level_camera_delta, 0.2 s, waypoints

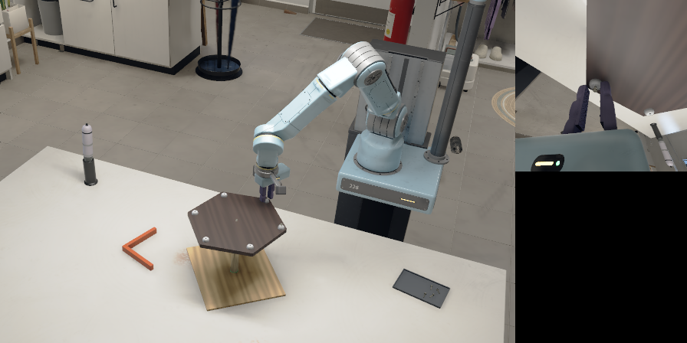R 80 1048 1434, 0 100 -1, -78 0 -62, 18. Base. Camera 1266, 3 56 83, 100 -6 0

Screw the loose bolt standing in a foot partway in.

R503500497500448500500
